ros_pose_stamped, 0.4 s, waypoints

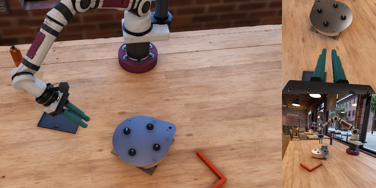R 379 -222 107, 18 63 -76, 93 -35 -7, 14. Camera 985 -111 954, -64 8 -77, 12 99 0
pose: {position: {x: 0.3789, y: -0.2215, z: 0.1073}, orientation: {x: -0.778, y: -0.524, z: -0.264, w: 0.225}}
gripper: {position: 0.0143}

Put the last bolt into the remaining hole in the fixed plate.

pose: {position: {x: 0.3374, y: -0.2959, z: 0.0820}, orientation: {x: -0.783, y: -0.608, z: -0.089, w: 0.098}}
